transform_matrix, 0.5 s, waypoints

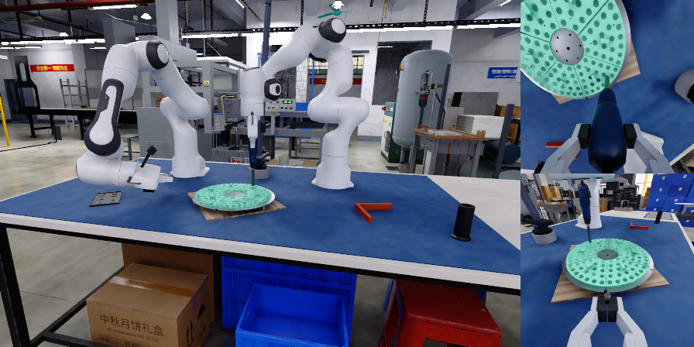R 493 -209 104, -46 87 -17, 88 47 0, 2. L 274 37 207, 0 2 -100, -97 -26 0, 36. Camera 1406 326 380, -95 -21 -24, -22 97 1
right matrix: -0.077 0.882 -0.464 0.493 0.147 0.471 0.870 -0.209 0.986 -0.001 -0.166 0.104; gripper: 0.002
left matrix: 0.257 -0.966 -0.002 0.274 -0.966 -0.257 0.016 0.037 -0.016 -0.003 -1.000 0.207; gripper: 0.036

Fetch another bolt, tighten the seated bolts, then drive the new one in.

right matrix: -0.077 0.882 -0.465 0.493 0.148 0.471 0.870 -0.209 0.986 -0.002 -0.166 0.104; gripper: 0.000
left matrix: 0.256 -0.967 0.003 0.273 -0.967 -0.256 0.015 0.037 -0.014 -0.007 -1.000 0.205; gripper: 0.027
